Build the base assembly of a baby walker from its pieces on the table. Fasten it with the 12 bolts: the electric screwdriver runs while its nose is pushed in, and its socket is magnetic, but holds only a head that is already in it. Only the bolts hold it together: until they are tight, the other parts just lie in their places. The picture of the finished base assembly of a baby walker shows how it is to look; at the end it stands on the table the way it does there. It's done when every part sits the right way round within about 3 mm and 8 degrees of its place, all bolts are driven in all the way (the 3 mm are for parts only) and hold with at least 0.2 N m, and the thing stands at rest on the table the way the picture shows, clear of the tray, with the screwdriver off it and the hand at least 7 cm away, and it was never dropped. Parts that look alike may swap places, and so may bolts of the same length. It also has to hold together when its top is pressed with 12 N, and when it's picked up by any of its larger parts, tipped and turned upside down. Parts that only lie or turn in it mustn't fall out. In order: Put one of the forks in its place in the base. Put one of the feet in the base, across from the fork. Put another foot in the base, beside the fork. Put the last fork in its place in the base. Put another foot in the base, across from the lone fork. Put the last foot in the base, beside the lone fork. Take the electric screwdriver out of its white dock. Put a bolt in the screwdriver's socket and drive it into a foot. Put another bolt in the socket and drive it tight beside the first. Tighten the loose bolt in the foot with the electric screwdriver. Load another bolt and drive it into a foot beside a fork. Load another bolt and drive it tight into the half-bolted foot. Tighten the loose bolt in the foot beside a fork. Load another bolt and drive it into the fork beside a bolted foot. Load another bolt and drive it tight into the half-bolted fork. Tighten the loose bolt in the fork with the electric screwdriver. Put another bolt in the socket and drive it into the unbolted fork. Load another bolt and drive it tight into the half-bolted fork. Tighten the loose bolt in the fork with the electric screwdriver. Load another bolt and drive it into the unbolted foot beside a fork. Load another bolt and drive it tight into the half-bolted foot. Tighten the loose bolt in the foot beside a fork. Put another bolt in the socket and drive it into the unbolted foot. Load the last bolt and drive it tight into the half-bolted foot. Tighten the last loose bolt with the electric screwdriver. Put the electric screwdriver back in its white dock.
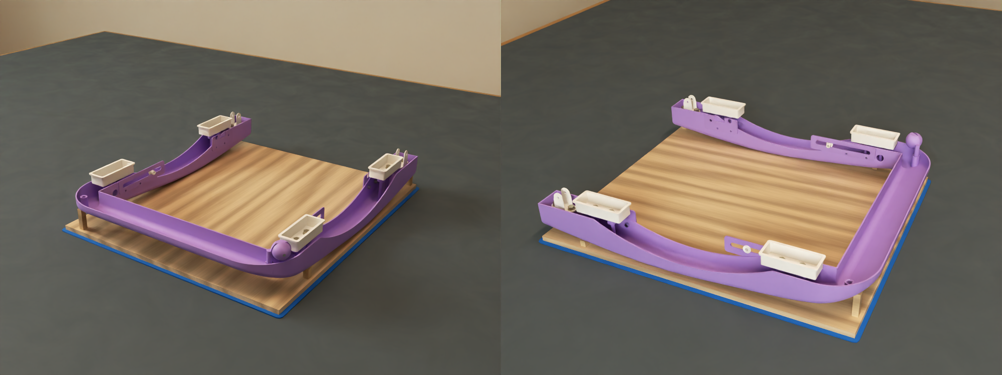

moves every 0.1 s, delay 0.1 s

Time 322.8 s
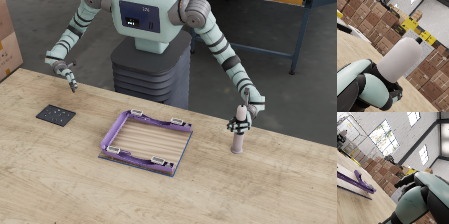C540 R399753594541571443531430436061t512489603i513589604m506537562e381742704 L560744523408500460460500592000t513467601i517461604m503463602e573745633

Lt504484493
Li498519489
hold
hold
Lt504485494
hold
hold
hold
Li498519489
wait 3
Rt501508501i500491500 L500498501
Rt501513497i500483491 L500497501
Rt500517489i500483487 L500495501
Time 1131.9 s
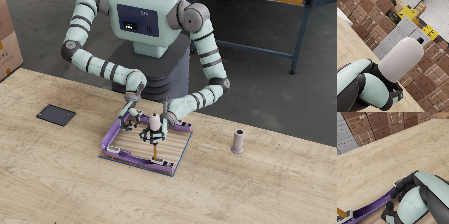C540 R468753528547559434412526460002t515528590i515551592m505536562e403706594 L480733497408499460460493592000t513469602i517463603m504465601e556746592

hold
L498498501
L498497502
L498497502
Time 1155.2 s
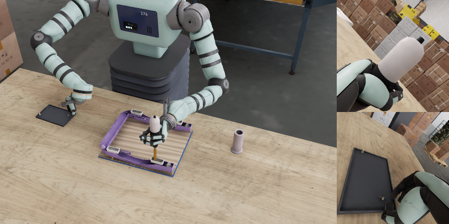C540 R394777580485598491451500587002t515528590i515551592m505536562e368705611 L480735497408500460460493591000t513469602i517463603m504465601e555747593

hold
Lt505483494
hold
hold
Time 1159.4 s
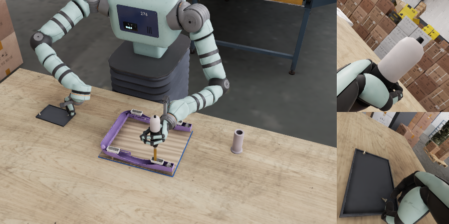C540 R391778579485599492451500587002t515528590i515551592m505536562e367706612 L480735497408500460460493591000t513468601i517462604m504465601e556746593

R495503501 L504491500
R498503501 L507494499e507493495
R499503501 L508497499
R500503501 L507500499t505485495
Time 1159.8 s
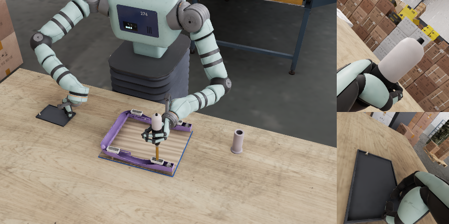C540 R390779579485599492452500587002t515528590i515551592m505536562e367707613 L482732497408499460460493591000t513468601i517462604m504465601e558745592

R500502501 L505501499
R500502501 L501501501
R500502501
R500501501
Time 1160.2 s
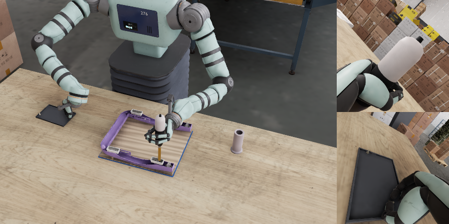C540 R390781579485598492452500587002t515528590i515550592m505536562e368708613 L484733496408500460460493591000t514469602i517462604m504465601e559744592

R500501501500501500500 L500500500
hold
hold
hold
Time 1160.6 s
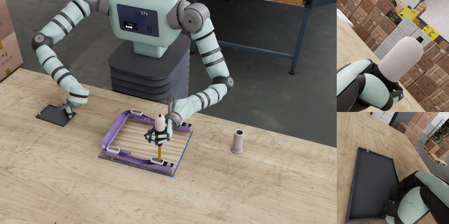C540 R390781579485598492452500588002t515529590i515550591m505536562e368708613 L484733496408500460460493591000t514469602i517462604m504465601e559744592

Ri499500500
Rt499500501
hold
hold
hold
Ri499501501
Lt503484495
Rt499499502
hold
Lt504483494
hold
hold
Rt499498501
Li497523485
hold
Rt499498502
hold
Rt499497502
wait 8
Rt499496502 Lt503484495
hold
hold
Lt504484494
L500501500
L500502500
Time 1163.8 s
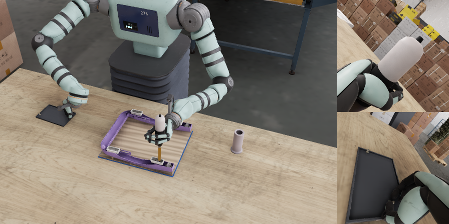C540 R390781579485598492452500588002t515529590i515550592m505536562e368708613 L484733496408500460460493591000t513469602i517462604m504465601e559744591

L499502499
L500502499t503485495
L500501500
L500500501
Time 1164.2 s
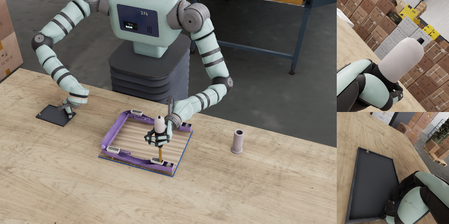C540 R390781579485598492452500588002t515529590i515551592m505536562e368708613 L484734495408500460460493591000t513469602i517462604m504465601e559744591

Rt499500501i500498500 L500501501500500501500
Rt500504500i501495500 L500502501
L500503500
Rt500504500i501495500 L500503500
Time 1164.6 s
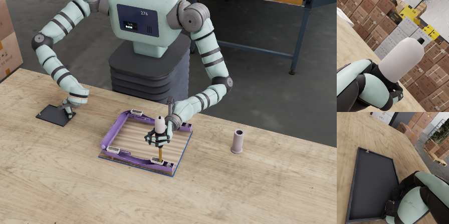C540 R390781579485598491452500588001t515529590i515549592m505536562e368708613 L484735496408500460460492591000t513469602i517462604m504465601e559744592

Ri500495500 L499503501499500501500
Rt500503500 L500504501
Rt500501500
Ri500499499m500500499 L500503501
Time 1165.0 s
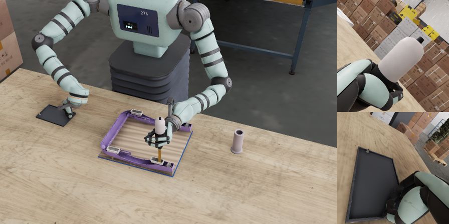C540 R390781579485598491452500588000t515532590i516543592m505536562e368708613 L484736496408499460460493592000t514469602i517462604m504465601e558745592

Rt500502498i500498498m501500497
hold
Rt500503499i500497499m500500497
Rm500500497
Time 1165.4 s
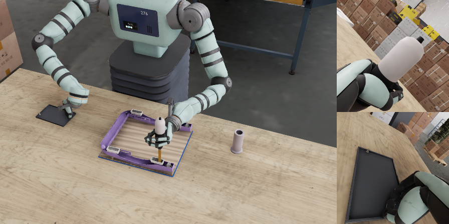C540 R390781579485598492452500588000t515532590i516543591m506536560e368708613 L484736496408500460460493592000t514469602i517462604m504465601e558745592

hold
R500500501m500500497 L500502500
R500499501
R500498500m500501498
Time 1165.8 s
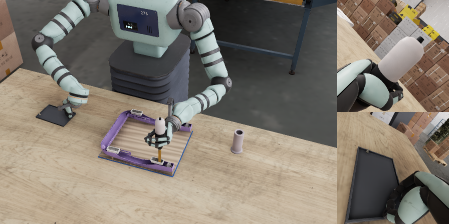C540 R390781579485598492452500588000t515532590i516543591m506536556e368708613 L484736496408500460460493592000t514469602i517462604m504465601e558745592

R499497500
R500496500i501497498 L501503501
R501495500
R501495501
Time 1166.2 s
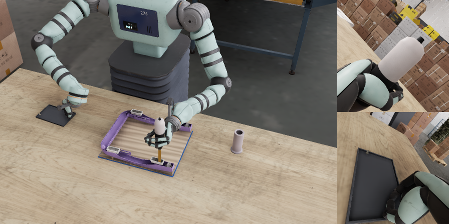C540 R389780579485598492452500588000t515532590i516543592m506537555e368708613 L484736496408500460460493591000t514469602i517463603m504465601e558745593

R500496500 L500502500
hold
L501501500
L501500500
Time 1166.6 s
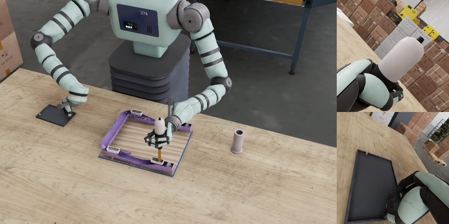C540 R390779579485598492452500588000t515532590i517543592m506537555e368707613 L484736496408500460460493592000t514469602i517463603m504465601e558745592

R501498501 L501498501500500501500
L501498501
L501499501
L500499501
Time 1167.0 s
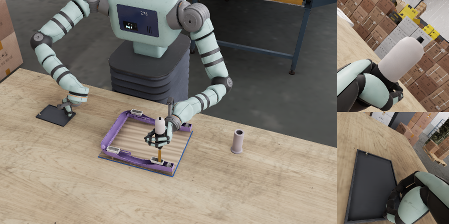C540 R390779579485598492452500588000t515532590i517543592m506537555e368707613 L484736495408500460460493592000t513469602i517463603m504465601e559745592

L500499501500500500500
hold
hold
hold
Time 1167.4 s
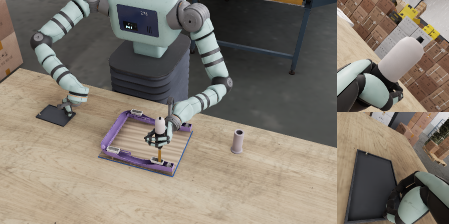C540 R390779579485598492452500588000t515532590i517543592m506537555e368707613 L484735496408500460460493592000t513469602i517463603m504465601e559744592

hold
hold
hold
hold
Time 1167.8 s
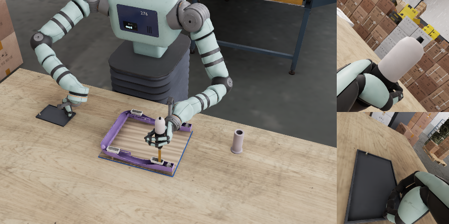C540 R390779579485598492452500588000t515532590i517543592m506537555e368707613 L484735496408500460460493592000t513469602i517463603m504465601e559745592

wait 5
Rt501503498
hold
hold
Rt501503499
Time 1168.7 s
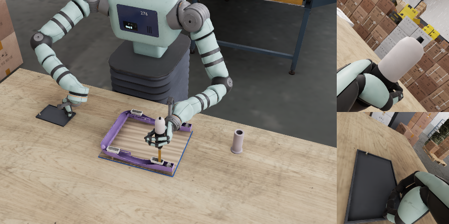C540 R390779579485598492452500588000t515532590i517543592m506537555e368707613 L484735496408500460460493592000t513469602i517463603m504465601e559745592

hold
hold
hold
hold
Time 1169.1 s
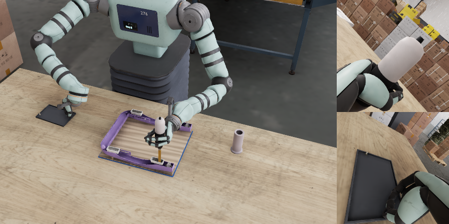C540 R390779579485598492452500588000t515532590i517543592m506537555e368707613 L484735496408500460460493592000t513469602i517463603m504465601e559745592

hold
hold
hold
hold
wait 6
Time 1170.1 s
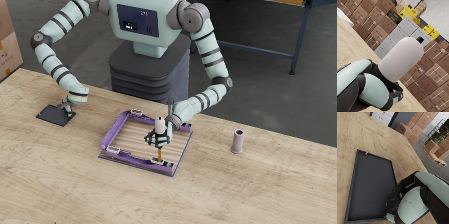C540 R390779579485598492452500588000t515532590i517543592m506537555e368707613 L484735496408500460460493592000t513469602i517463603m504465601e559745592

hold
hold
hold
hold
hold
hold
Lt503484495
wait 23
Rt501505497i500496497
Rt501509495i501492495 Lt504483494
R500498501t502512493i502489493m500500499
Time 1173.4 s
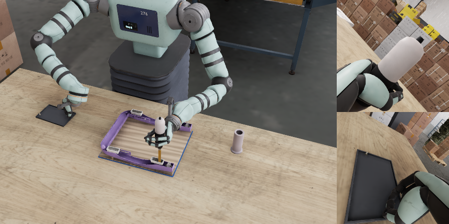C540 R390779579485598492452500588000t515532590i516543591m506537555e368707613 L484735496408500460460493592000t513469602i517463603m504465601e559745592

R500497501
Rm500500499
R500497500i502489492m500500499
R500496500
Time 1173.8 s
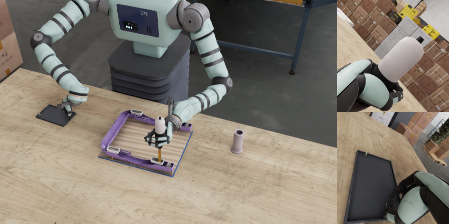C540 R390779579485598492452500588000t515532590i516543592m506537554e367706613 L484735496408500460460493592000t513469602i517463603m504465601e559745592

R499495501
R499495501
R500496501
hold
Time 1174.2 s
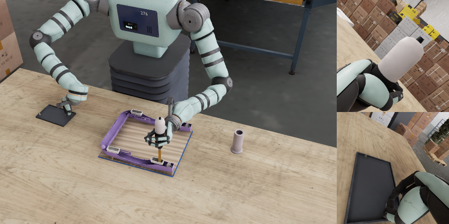C540 R389777579485598492452500588000t515532590i516543592m506537553e367705613 L484735496408500460460493592000t513469602i517463603m504465601e559745592

hold
R500498500
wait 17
R501498501 L500499501
R501497501500501500500 L500498501
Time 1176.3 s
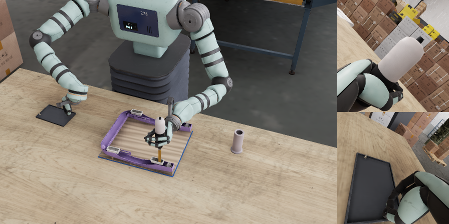C540 R390777579485598492452500588000t515532590i516543592m506537553e367705613 L484735496408500460460493592000t513469602i517463603m504465601e559745592

R502496500499504499500 L500495501
R504496500499507498500 L500491501
R506495500498511497500 L499487502
R508495500497515496500 L498485503e504494493
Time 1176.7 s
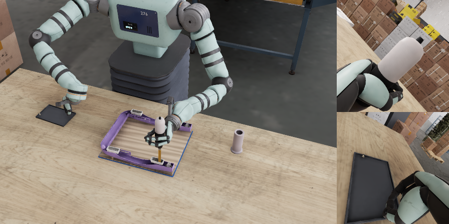C540 R391776579486599492457501590000t515532590i516543592m506537553e367704612 L484734495408500460460492591000t513469602i517463603m504465601e559744592

R509496500497517496500 L495486504502501500500
R509496499498517496500t501512493 L490487506505502501500
R509496499498517495500 L484488508507502501500
R510497499497517495500 L479488510509502500500
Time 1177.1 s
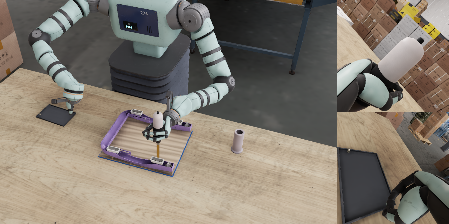C540 R395774578489599491481507598000t515532590i516543592m506537553e366703613 L482729497408500461462489592000t513469602i517463603m504465601e561742589

R509498500497517495500 L475488513511503500500e495493483
R508499500497518496500 L474489514511504501500
R509499500497518496500 L473492515511504501500
R510499500497517495500 L472494515512504501500e479503492
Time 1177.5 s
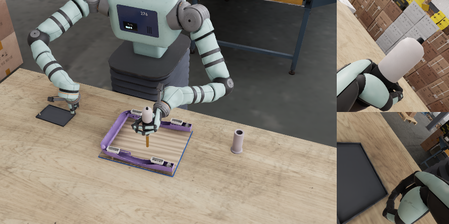C540 R399774577493599489508511599000t515532590i516543592m506537553e365704614 L471725501406503465466474590000t513469602i517463603m504465601e558740583

R510499499497517495500 L472499515512504501500
R510499499497518495500 L472503514512504501500
R510499499497518495500 L473507513512503501500
R510499500497517495500 L474509513512503500500
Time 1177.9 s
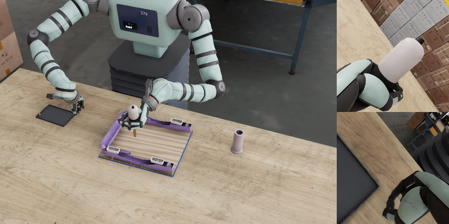C540 R404774576497599486535514592000t515533590i516543592m506537553e363706618 L459726507404506472472457586000t513469602i517463603m504465601e548742581

R510499500497517496500 L474509513511504500500e473509502
R510500500497518496500 L474510513511504501500
R510500500497517495500 L473509513512503501500
R510499500497517495500 L474508513512503501500
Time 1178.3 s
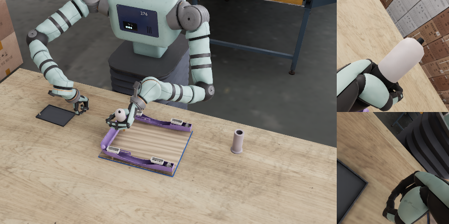C540 R408775575498598483560515579000t515533590i516543592m506537553e361708622 L447731513403509478477442578000t513469602i517463603m504465601e537745581

R510499500497518495500 L475509513512503501500
R510499500497518495500 L475510513512504501500e486496492
R510500500497517495500 L475512513511504501500
R511500500497517496500 L477512512511503501500e485497495
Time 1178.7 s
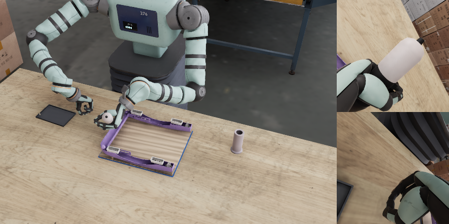C540 R412775575500598479580513559000t515533590i516543592m506537553e358712628 L435737519402510485483428567000t513469602i517463603m504465601e529745580

R510501500497518496500 L478515512510503500500
R510502500497517495500 L479518511510503500500
R511502499497517495500e501514514 L480521511510503501500
R512503499497517496500 L480523511509502501500
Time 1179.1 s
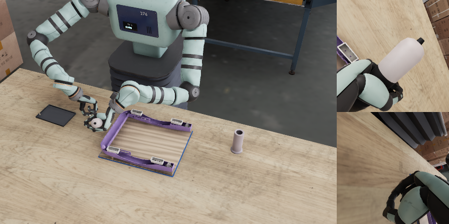C540 R417776574501597475593509535000t515533590i516543592m506537553e357715633 L424744523401510491487418556000t513469602i517463603m504465601e522745580

R511503499497517496500 L481524511509502500500
R510503500497515496500 L482523511509503500500
R508503499498512496500 L485520511507502501500
R507504499498509497500 L489517511505501500500
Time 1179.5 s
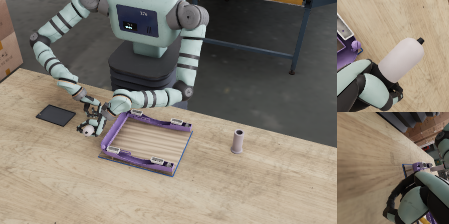C540 R421778573499596471599504510000t515533590i516543592m506537553e358721639 L415756528400509497491411544000t513469602i517463603m504465601e516745582

R505505500499505499500 L493513512504501500500
R502505501500502500500 L496508511e498500502
R501504502 L499504509501500499500
R501502502499500500500 L501502507
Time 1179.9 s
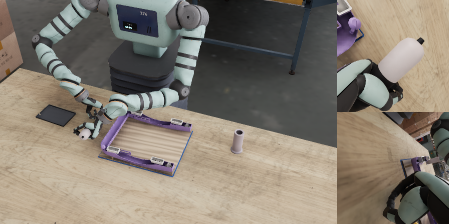C540 R423780573499595470600501501000t515533590i516543592m506537553e359723641 L411763533400508499493408538000t513469602i517463603m504465601e514746584

Lt505484494
R501500501
L501498501
hold
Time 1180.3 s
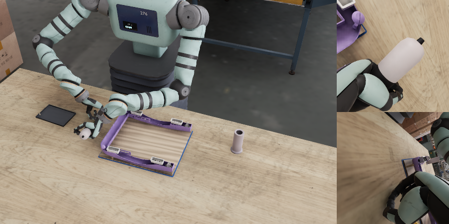C540 R423781573500595469600501501000t515533590i516542592m506537553e359724641 L411764535400508499492408538000t513469602i517463603m504465601e514747585

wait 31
L501499503
L501500506
L500500508
L500501510
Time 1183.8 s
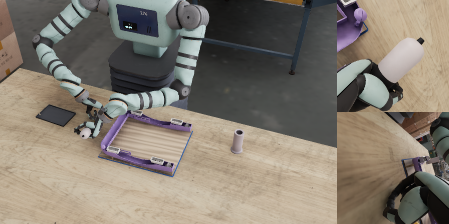C540 R423781573500595469600501501000t515533590i516543592m506537553e359724641 L411764536400508499492408538000t513469602i517463603m504465601e514747586

L501501509
R501499501 L501500506
L500499504
L500499504
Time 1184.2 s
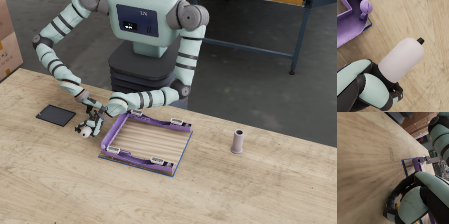C540 R423781573500595469600501501000t515533590i516543592m506537553e359724641 L410765539400508498492408538000t513469602i517463603m504465601e514748588

L501499504
L501499505
L501499505
L501499506500500500500
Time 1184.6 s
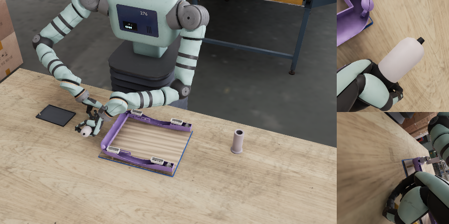C540 R423781573499595469600501501000t516533590i516543592m506537553e359724642 L410766540400509499492408538000t513469602i517463603m504465601e514749589

L501499506
L501500506
L501500506
hold
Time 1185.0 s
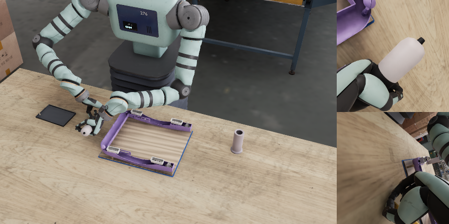C540 R423781573500595469600501501000t516533590i516543592m506537553e359724642 L411766542400509500492408538000t513469602i517463603m504465601e515749590

L501499504
R500499498 L500499504
R500500498
hold
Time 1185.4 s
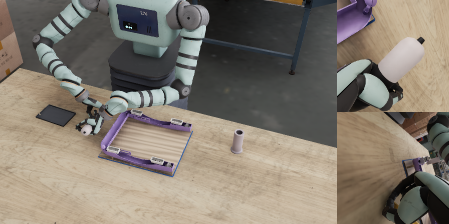C540 R423781573499595469600501501000t516533590i517542591m506537553e359724642 L410766543400509500492408539000t513469602i517463603m504465601e515749590

L501499501
Ri502490494 L501499500
Rt500511494i502491494 L501499500
Rt499509496i501493496 L501499500
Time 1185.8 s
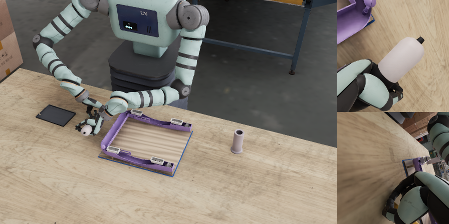C540 R423781573499595469600501501000t517533590i516542591m506537553e359724642 L410766542400509500492408538000t513469602i517463603m504465601e515749590

Rt500509495i502492495 L501499500
hold
Rt500510494i502491494
Rt499511494
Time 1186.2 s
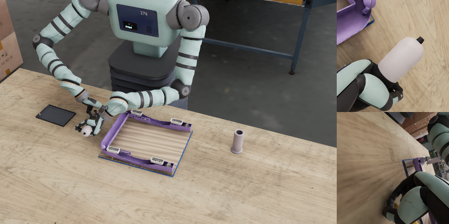C540 R423781573499595469600501501000t516533590i516542591m506537553e359724642 L410766542400508499492408538000t513469602i517463603m504465601e515749590

Ri502490494
hold
Rt499511493
hold
Rt499507497i501494497
Rt500501500i500499500
Rt500499500i500501500
Rt500498500i500502500
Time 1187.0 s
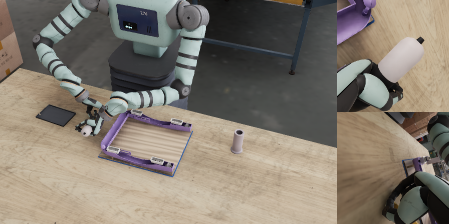C540 R423781573499595469600501501000t517533590i516542591m506537553e359724642 L411766542400508499492408538000t513469602i517463603m504465601e515749590

Rt500497500i500502500
Rt500496501i499503501
Rt500494501i499505501
Rt500494501i499506501
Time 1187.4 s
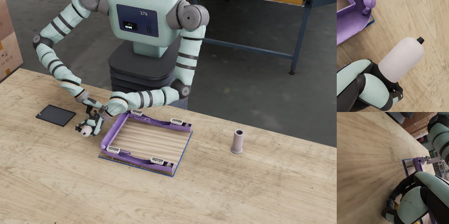C540 R423781573499595469600501501000t517531589i516544590m506537553e359724641 L410766542400508499492408538000t513469602i517463603m504465601e515749590

Rt500494501
Ri499504501
Ri499503502
Rt498498501m500499509
